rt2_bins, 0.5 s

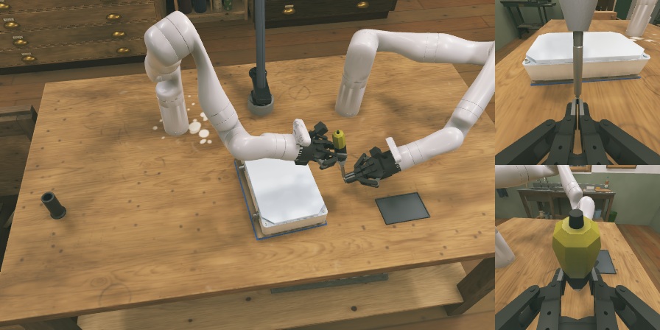R 422 152 205, -7 93 -35, 100 8 2, 32. L 421 227 60, 0 -90 -45, -100 0 1, 2. Camera 1148 -214 1131, -61 8 -79, 14 99 0

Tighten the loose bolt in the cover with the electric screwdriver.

0 128 130 122 128 128 128 255 128 128 128 128 128 128 255
